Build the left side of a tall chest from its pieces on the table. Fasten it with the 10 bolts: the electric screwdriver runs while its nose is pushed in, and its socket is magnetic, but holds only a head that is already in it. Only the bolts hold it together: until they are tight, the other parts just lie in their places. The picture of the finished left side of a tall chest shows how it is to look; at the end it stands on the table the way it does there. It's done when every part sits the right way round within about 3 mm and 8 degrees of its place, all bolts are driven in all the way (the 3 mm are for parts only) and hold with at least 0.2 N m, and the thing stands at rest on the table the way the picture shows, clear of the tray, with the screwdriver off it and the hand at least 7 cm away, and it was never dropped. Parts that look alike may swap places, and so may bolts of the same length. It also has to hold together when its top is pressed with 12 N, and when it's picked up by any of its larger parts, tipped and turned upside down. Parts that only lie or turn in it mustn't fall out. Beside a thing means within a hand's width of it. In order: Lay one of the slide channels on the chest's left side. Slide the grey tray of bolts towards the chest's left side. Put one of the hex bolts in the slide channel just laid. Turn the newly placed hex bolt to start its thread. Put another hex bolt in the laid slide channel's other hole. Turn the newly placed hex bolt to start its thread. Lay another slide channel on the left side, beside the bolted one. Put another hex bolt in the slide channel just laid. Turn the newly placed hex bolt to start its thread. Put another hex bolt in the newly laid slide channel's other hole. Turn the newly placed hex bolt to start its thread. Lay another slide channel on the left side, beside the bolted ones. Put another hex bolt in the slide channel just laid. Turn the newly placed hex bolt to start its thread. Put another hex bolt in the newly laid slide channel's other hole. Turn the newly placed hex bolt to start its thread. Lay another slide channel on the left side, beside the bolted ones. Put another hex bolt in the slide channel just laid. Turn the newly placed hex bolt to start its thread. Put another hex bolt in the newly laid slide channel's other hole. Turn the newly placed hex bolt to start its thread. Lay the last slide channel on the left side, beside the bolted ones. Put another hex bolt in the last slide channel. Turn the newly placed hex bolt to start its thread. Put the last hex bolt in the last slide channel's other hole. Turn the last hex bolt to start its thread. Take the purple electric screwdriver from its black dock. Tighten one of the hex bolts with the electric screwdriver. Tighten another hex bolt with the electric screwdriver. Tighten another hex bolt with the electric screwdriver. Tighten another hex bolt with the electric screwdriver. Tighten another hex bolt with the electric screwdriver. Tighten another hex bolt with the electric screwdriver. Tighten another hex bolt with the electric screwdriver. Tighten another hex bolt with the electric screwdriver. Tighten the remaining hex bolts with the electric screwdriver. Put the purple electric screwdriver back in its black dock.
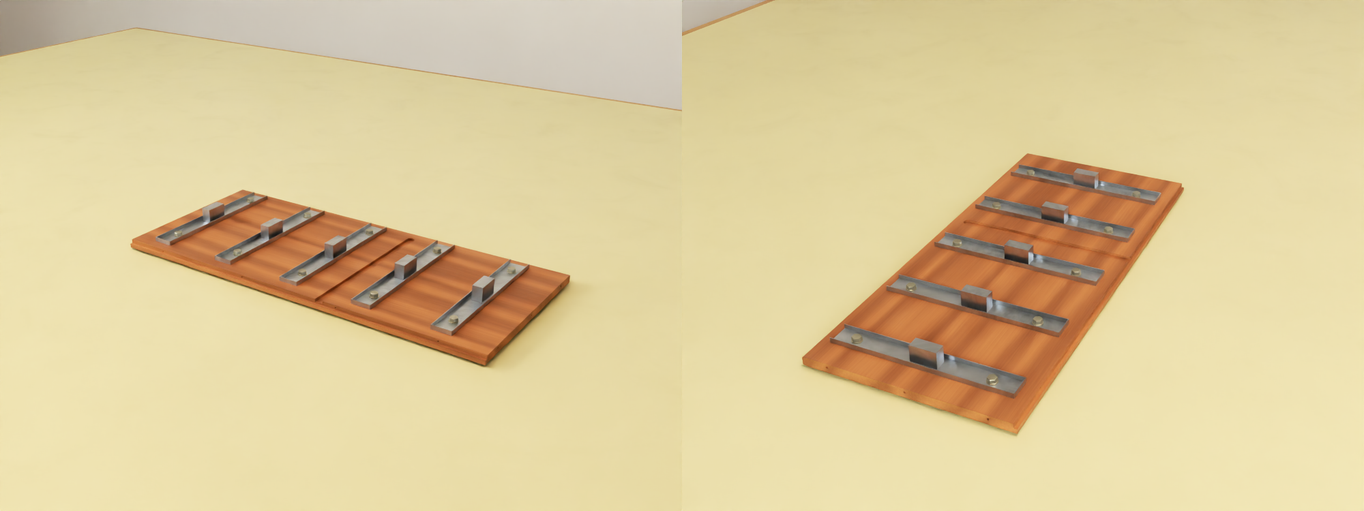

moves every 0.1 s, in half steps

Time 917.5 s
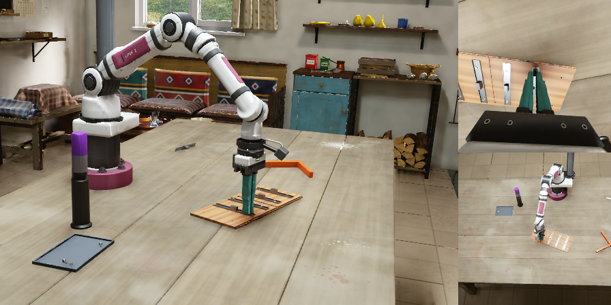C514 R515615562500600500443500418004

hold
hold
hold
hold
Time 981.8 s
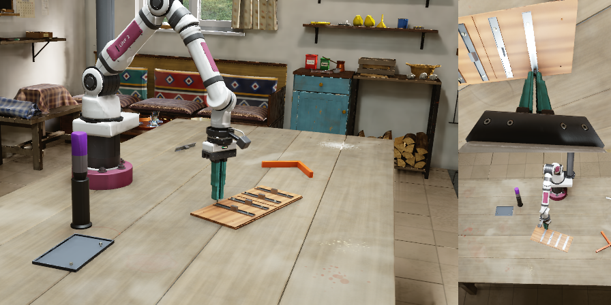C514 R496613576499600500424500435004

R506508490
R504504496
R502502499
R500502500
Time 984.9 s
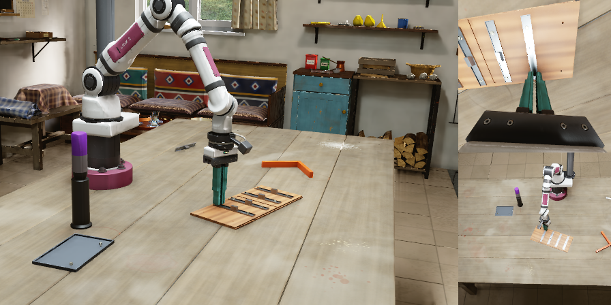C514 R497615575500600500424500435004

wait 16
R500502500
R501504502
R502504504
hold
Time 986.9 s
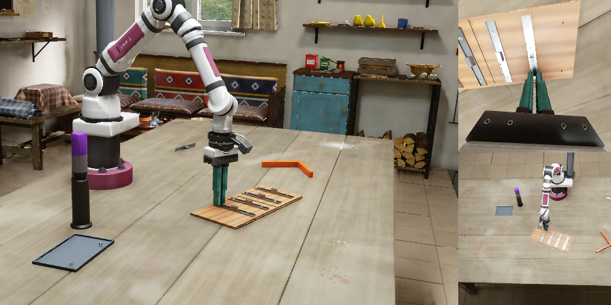C514 R497615575500600500424500435004

R499504503
R498504501
R497504499
hold
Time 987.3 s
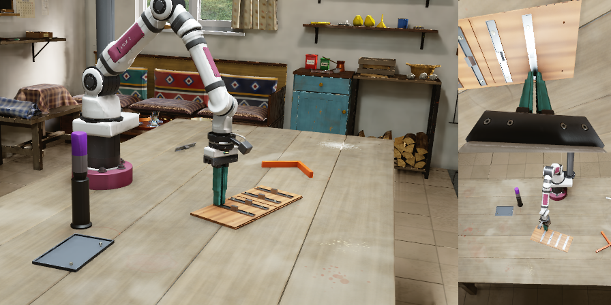C514 R497615575500600500424500435004

hold
R499504498
hold
R502504499
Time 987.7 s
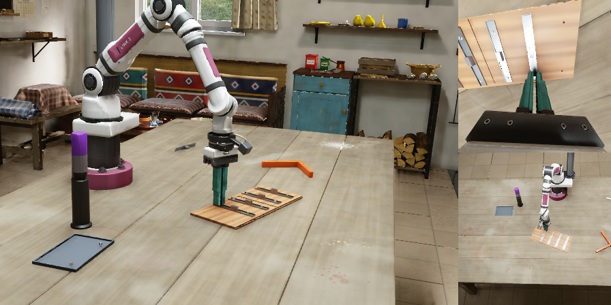C514 R497615575500600500424500435004

hold
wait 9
R500504500
hold
hold
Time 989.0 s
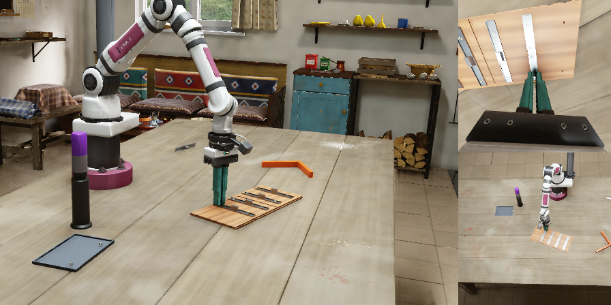C514 R497615575500600500424500435004

R497504499
hold
hold
hold
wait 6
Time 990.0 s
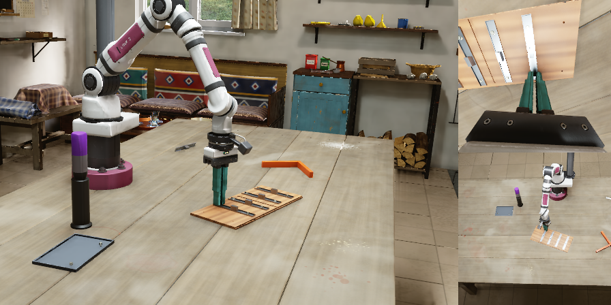C514 R497615575500600500424500435004

R498504501500528500500
R498504501500570500500
R498504501500596500500
R498504501499604503500
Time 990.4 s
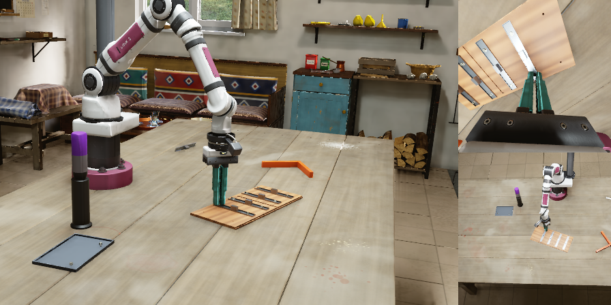C514 R497615575501600500403501474004

R498504501499604503500
R499504498500604500500
R499504498500604500500
R497504499500604500500
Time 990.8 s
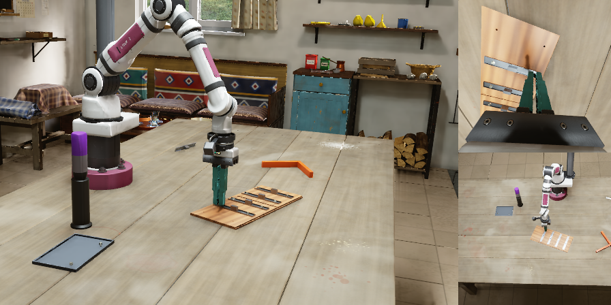C514 R497615575500600500413500550004

R498504501498606501500
R498504501499606503500
R498504501501604502500
R498504501502604499500
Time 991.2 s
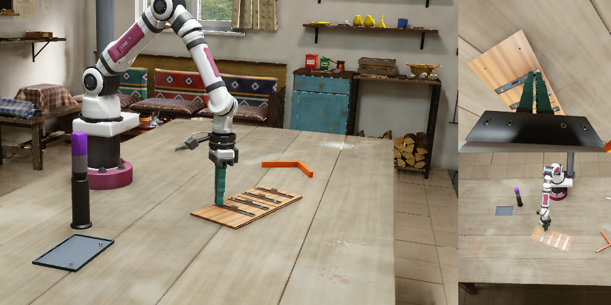C514 R497616575500600500475500597004

R498504501500604500500
R498504501501606502500
R498504501501606502500
R498504501500604500500
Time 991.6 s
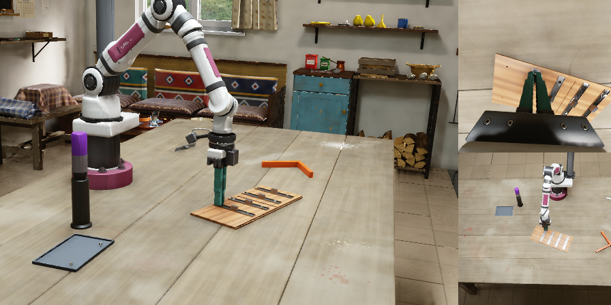C514 R497616574500600500551500586004

R498504501500604500500
R497504499500604500500
R497504499500606500500
R498504501500606500500
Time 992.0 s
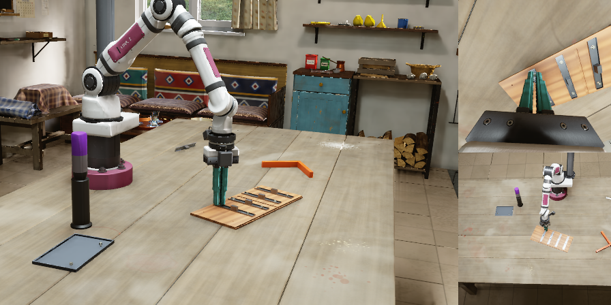C514 R497616574501600500597500524004

R498506501501604502500
R498504501501604502500
R498504501500606500500
R498504501500606500500
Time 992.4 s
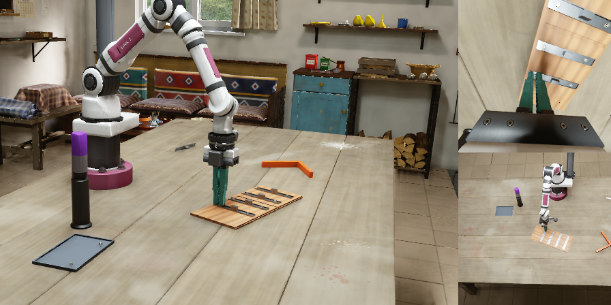C514 R496616575500600500585500448004

R498504501500604500500
R498504501500604500500
R498504501501604502500
R498506501501604502500
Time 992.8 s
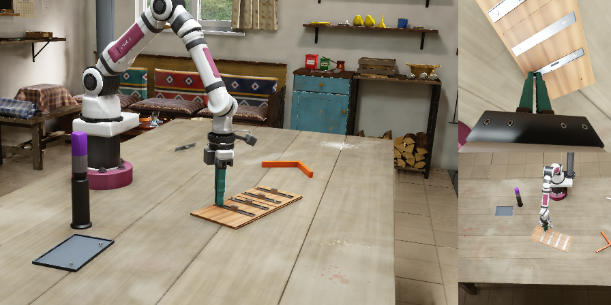C514 R497616575500600500523500403004

R498504501500606500500
R498504501498606501500
R498504501501578502500
R498504501500534500500
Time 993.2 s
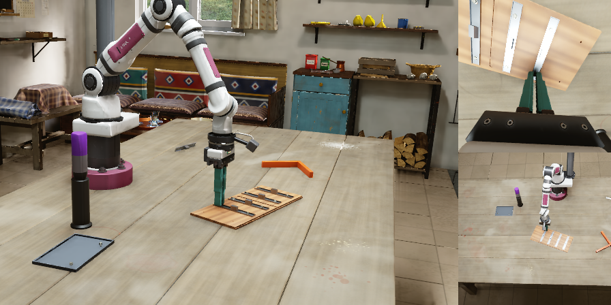C514 R497616575500600500454500411004

hold
hold
R498504501501502502500
hold
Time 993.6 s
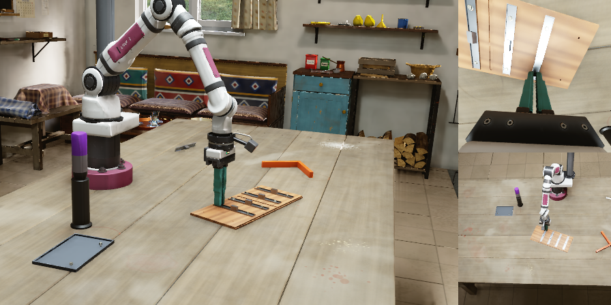C514 R497616575500600500451500413004

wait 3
R500502500
R500500500500500500514
R500500500500500500507
hold
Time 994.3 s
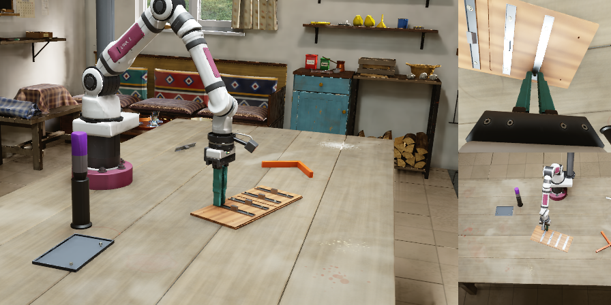C514 R497616575500600500450500413011

hold
hold
hold
R500500500500486500500
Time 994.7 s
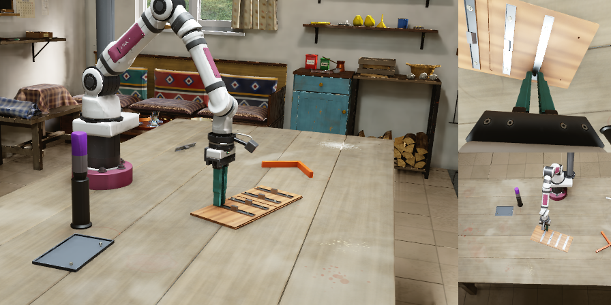C514 R497616575500600500452500412011

R500500500500444500500
R500500500500406500500
R500500500500392500500
R500500500500390500500
